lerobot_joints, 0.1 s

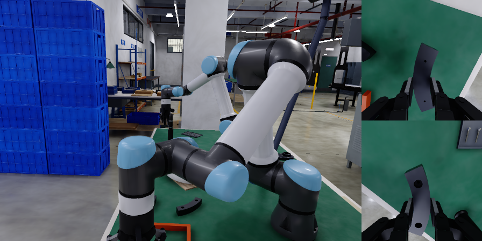R joints -40 24 98 113 84 -95, 594 -662 94, -5 18 -98, -81 57 15, 27. L joints -43 19 107 126 90 -118, 557 699 95, 0 0 -100, 97 26 0, 28. Camera 462 1150 542, 1 -97 -23, -100 -2 3
{"right_j1.pos": -39.9, "right_j2.pos": 23.7, "right_j3.pos": 98.2, "right_j4.pos": 112.8, "right_j5.pos": 84.2, "right_j6.pos": -94.8, "right_grip.pos": 32, "left_j1.pos": -42.8, "left_j2.pos": 18.6, "left_j3.pos": 107.4, "left_j4.pos": 125.9, "left_j5.pos": 90.0, "left_j6.pos": -117.7, "left_grip.pos": 33}

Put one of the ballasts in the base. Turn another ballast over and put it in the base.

{"right_j1.pos": -43.0, "right_j2.pos": 21.9, "right_j3.pos": 96.9, "right_j4.pos": 98.2, "right_j5.pos": 78.6, "right_j6.pos": -98.4, "right_grip.pos": 0, "left_j1.pos": -39.9, "left_j2.pos": 14.3, "left_j3.pos": 111.8, "left_j4.pos": 125.9, "left_j5.pos": 89.9, "left_j6.pos": -124.7, "left_grip.pos": 1}
